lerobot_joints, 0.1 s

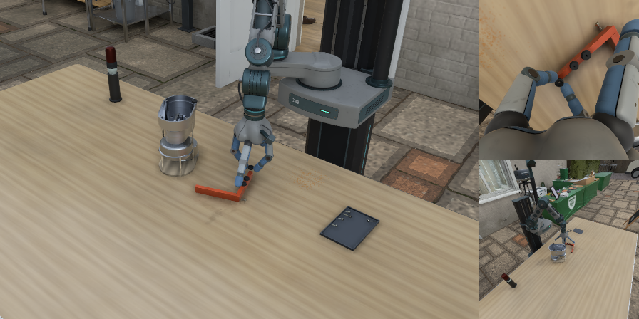R joints 57 -84 32 116 0 29 98, 473 24 43, 4 1 -100, 32 -95 0, 15, tips 0 -17 158, 121 0 141, 0 17 157, -122 0 140. Torso joints 576. Base. Camera 1530 742 888, -68 -49 -54, -60 80 3
{"j1.pos": 56.8, "j2.pos": -83.8, "j3.pos": 32.4, "j4.pos": 116.1, "j5.pos": 0.3, "j6.pos": 29.2, "j7.pos": 98.2, "grip.pos": 9, "thumb_x.pos": 0.0, "thumb_y.pos": -16.8, "thumb_z.pos": 157.6, "index_x.pos": 121.4, "index_y.pos": 0.0, "index_z.pos": 140.6, "middle_x.pos": 0.0, "middle_y.pos": 17.0, "middle_z.pos": 157.3, "ring_x.pos": -121.6, "ring_y.pos": 0.0, "ring_z.pos": 140.4, "t1.pos": 576.0, "forward.pos": 0.0, "left.pos": 0.0, "turn_left.pos": 0.0}

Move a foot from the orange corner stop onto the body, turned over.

{"j1.pos": 56.7, "j2.pos": -83.7, "j3.pos": 32.1, "j4.pos": 116.1, "j5.pos": 0.3, "j6.pos": 29.6, "j7.pos": 98.2, "grip.pos": 7, "thumb_x.pos": 0.0, "thumb_y.pos": -15.4, "thumb_z.pos": 156.9, "index_x.pos": 121.3, "index_y.pos": 0.0, "index_z.pos": 140.8, "middle_x.pos": 0.0, "middle_y.pos": 15.4, "middle_z.pos": 156.7, "ring_x.pos": -121.6, "ring_y.pos": 0.0, "ring_z.pos": 140.6, "t1.pos": 575.9, "forward.pos": 0.0, "left.pos": 0.0, "turn_left.pos": 0.0}
